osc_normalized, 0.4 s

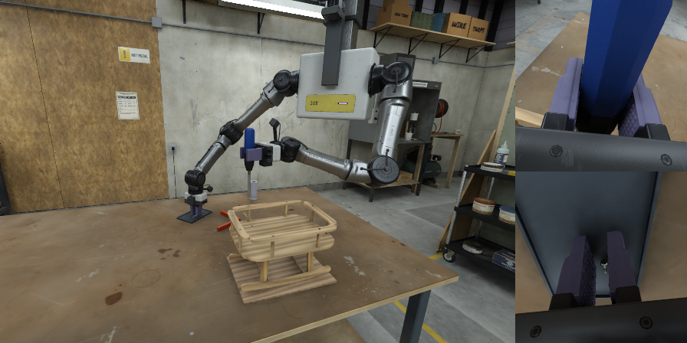R 386 -508 20, 0 0 -100, -21 98 0, 14. L 516 -124 375, 90 -43 -2, -43 -90 0, 32. Base. Camera 1154 319 519, -82 -51 -25, -54 84 3

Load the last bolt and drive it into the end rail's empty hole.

[0.151, 0.037, 0.097, 0.020, -0.093, 0.000, 0.53, 0.000, 0.000, 0.000, 0.000, 0.000, 0.000, 0.58, 0.000, 0.000, 0.000]
